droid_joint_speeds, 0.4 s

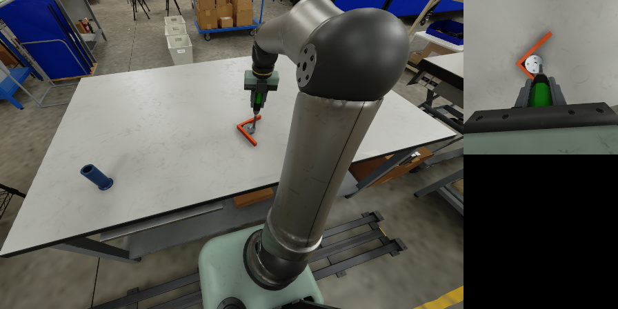R joints 22 14 11 97 -3 68 7, 510 -101 144, 3 0 -100, -30 -96 0, 27. Torso joints 307. Base. Camera 4 131 551, 58 -15 -80, -25 -97 0

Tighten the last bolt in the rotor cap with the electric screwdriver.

[0.00, -0.01, 0.00, -0.02, 0.00, 0.03, 0.00, 1.00, 0.000, 0.000, 0.000, 0.000]
